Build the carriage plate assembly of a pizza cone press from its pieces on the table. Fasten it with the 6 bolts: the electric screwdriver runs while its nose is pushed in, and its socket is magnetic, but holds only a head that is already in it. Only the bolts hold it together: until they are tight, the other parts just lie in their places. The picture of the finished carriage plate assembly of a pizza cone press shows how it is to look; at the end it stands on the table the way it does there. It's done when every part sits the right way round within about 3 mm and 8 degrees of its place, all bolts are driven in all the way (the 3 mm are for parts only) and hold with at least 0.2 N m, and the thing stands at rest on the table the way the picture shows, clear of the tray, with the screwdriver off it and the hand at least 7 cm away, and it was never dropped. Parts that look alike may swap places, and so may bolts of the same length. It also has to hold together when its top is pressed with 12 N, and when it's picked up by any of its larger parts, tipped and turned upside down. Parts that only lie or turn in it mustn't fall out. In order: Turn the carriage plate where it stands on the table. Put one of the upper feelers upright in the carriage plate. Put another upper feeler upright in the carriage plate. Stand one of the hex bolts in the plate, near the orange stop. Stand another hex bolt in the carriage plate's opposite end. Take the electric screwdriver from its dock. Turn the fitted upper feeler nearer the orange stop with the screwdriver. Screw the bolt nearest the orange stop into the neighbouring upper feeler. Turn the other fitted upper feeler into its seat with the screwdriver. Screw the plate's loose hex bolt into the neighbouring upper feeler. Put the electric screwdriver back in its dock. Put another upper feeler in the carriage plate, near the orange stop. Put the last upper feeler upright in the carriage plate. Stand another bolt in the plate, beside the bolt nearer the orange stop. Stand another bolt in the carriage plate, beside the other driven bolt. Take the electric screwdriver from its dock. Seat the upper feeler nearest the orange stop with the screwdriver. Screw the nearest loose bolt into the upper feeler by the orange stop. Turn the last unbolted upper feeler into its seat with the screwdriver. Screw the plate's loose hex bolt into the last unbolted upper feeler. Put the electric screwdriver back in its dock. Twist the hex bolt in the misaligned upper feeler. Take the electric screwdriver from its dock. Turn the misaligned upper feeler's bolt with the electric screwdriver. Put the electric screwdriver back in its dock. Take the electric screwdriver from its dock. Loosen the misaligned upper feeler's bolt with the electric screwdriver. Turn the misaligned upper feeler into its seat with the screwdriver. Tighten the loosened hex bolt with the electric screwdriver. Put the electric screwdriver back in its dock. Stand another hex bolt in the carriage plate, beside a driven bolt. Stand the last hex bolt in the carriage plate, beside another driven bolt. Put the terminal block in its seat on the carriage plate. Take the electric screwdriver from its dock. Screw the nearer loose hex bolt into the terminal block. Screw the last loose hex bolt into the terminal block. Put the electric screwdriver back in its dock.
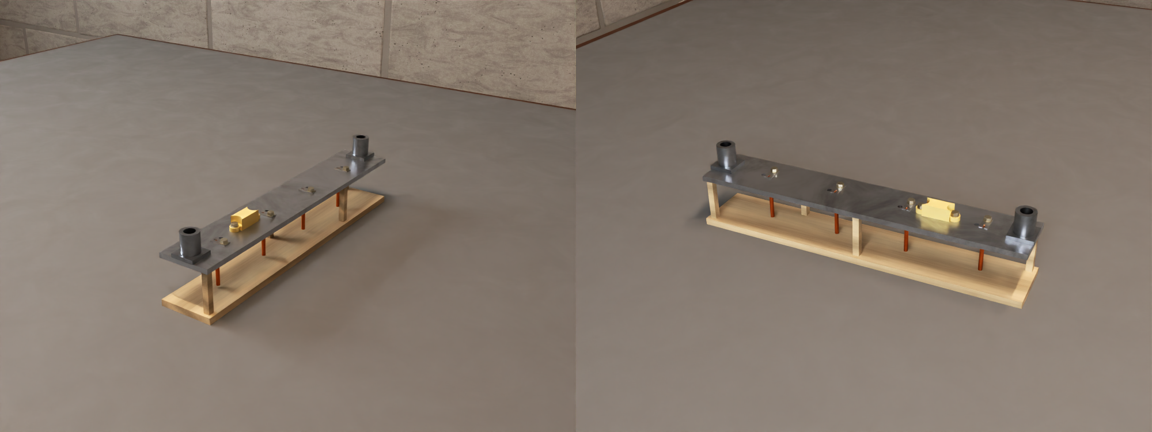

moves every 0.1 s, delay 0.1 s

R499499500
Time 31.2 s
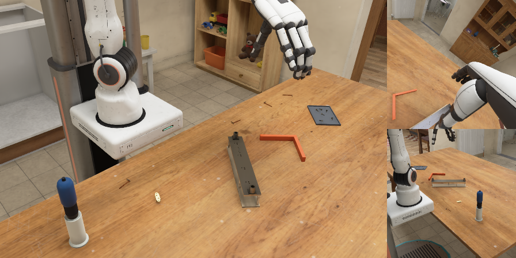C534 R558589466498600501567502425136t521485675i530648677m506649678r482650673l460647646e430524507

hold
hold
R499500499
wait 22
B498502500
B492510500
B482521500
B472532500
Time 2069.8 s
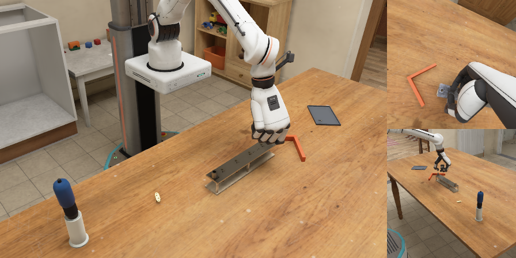C534 R560657480489587548537549421000t524551654i525583657m509562605r486557594l470556584e500552561

R531499532502514509500
R531499531501514508500
R532499531499515508500
R532498532498515508500
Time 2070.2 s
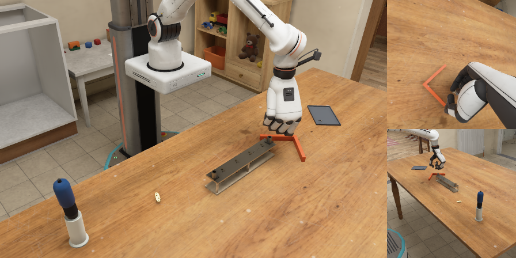C534 R573656493490584553512554416000t524551654i525584657m509562605r486557594l470556584e508552566

R532498532496514508500
R531498531495514507500
R530499532493514506500
R529499534492514506500
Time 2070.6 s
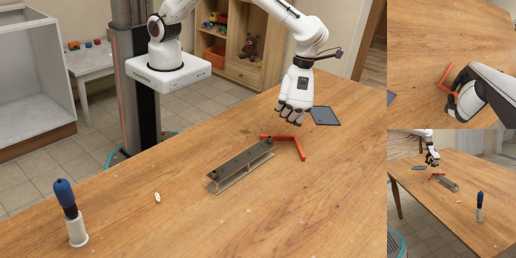C534 R587656507492587548486547413000t524551654i525584657m509562605r486557594l470556584e517552573

R529499534491513505500
R529500533489513503500
R529504532488513502500
R530508532488513502500
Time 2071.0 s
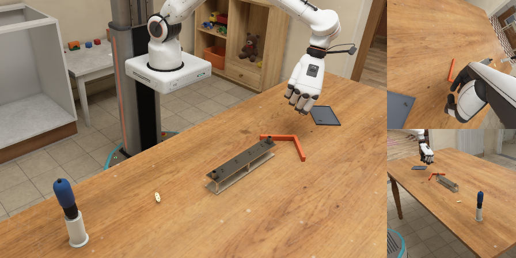C534 R600656521496594535465531412000t524551654i525583657m509562605r486557594l470556584e525553583

R529512531488513502500
R527516529488512501500
R523520525487512500500
R520524522487512499500
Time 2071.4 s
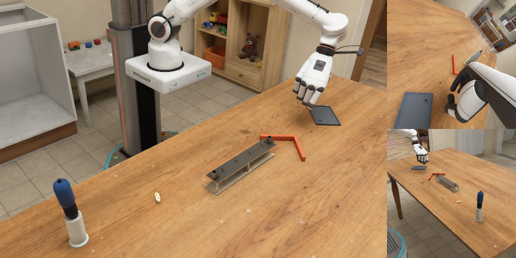C534 R613662534499599516447513416000t524551654i525583657m509562605r486557594l470556584e535560591

R516524518489508499500
R511521513493504499500
R506515508
R502508502
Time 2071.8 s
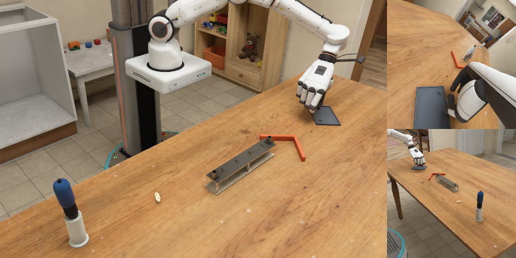C534 R619672540501600501438501422000t524551654i525583657m509562605r486557594l470556584e544569597

R499503500
hold
R499499500500500500500
hold
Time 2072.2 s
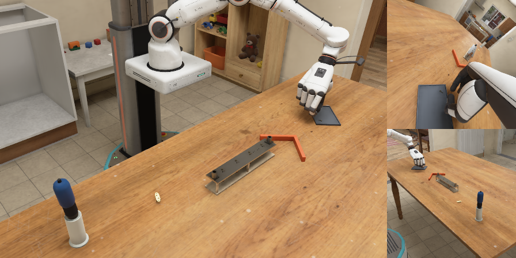C534 R620673540501600502438502422000t524551654i525583657m509562605r486557594l470556584e545571597

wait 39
R499499500t500499500
R501500499
R503502497500499500500t500498500i500501499
R505503495500498500500
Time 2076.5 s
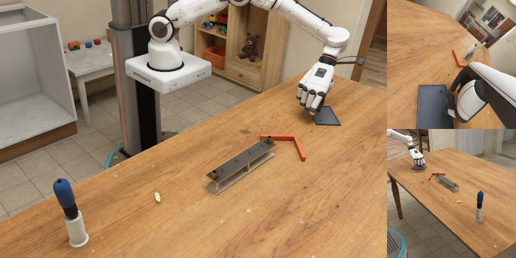C534 R620674540501600501438502422001t524551654i525583657m509562605r486557594l470556584e545572597

R507504493500498500500t500498500i500502499
R508505493i500501500
R506506495501499499500
R503505497500499499500
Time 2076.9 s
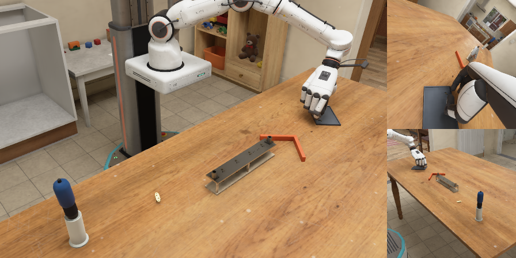C534 R623676538500600502440501420003t524549654i525585656m509562605r486557594l470556584e547577596

R500504499
R500504500
R499503500
R499502500
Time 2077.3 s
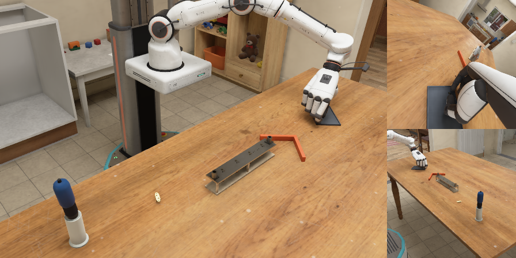C534 R625679537500600502441502420004t524548654i525585656m509562605r486557594l470556584e548579595

R499501500
hold
hold
hold
